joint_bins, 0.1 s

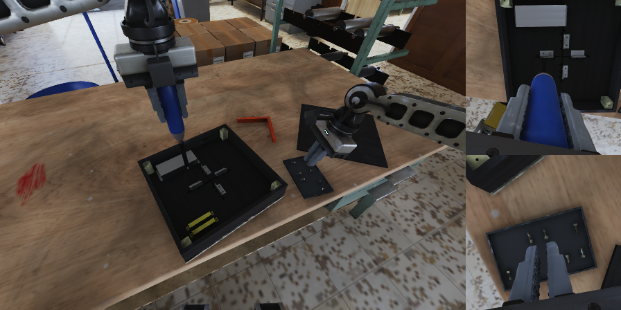R joints 69 51 -81 87 -89 74 -68, 481 -231 835, -1 27 -96, 98 19 5, 10. L joints 100 33 -84 99 -80 100 -92, 432 110 1039, 0 0 -100, 34 -94 0, 31. Torso joints 395. Base. Head -1 48. Camera 119 -1 1266, 67 -1 -75, -1 -100 0

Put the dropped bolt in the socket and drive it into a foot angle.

130 122 122 121 118 134 129 23 123 129 125 130 123 124 129 1 128 128 128 128 128 128
